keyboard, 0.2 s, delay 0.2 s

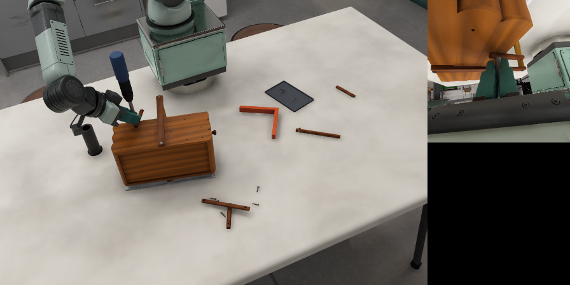R -282 734 854, 51 74 43, -63 -2 78, 10. Camera 920, -5 70 71, 100 8 0

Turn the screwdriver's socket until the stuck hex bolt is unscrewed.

> x10
